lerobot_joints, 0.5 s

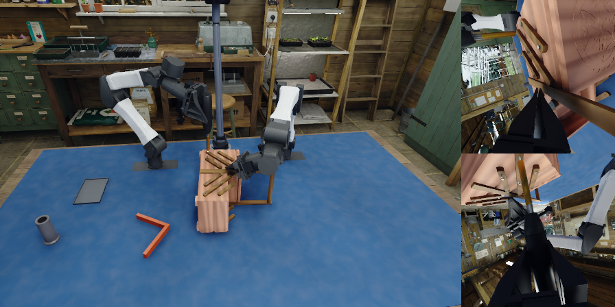R joints 56 -43 118 33 92 1, 220 -72 300, 56 76 -31, -81 59 0, 35. L joints 27 28 76 59 29 -1, 348 -13 174, -28 -84 -46, 45 31 -84, 3. Camera 1113 -134 744, -82 14 -55, 15 99 2
{"right_j1.pos": 56.1, "right_j2.pos": -43.2, "right_j3.pos": 118.3, "right_j4.pos": 33.3, "right_j5.pos": 92.3, "right_j6.pos": 0.8, "right_grip.pos": 46, "left_j1.pos": 26.9, "left_j2.pos": 28.0, "left_j3.pos": 76.3, "left_j4.pos": 59.3, "left_j5.pos": 28.7, "left_j6.pos": -0.6, "left_grip.pos": 4}

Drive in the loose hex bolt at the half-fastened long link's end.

{"right_j1.pos": 56.3, "right_j2.pos": -43.5, "right_j3.pos": 118.6, "right_j4.pos": 32.9, "right_j5.pos": 92.6, "right_j6.pos": 0.8, "right_grip.pos": 33, "left_j1.pos": 26.9, "left_j2.pos": 28.0, "left_j3.pos": 76.3, "left_j4.pos": 59.3, "left_j5.pos": 28.7, "left_j6.pos": -0.6, "left_grip.pos": 5}
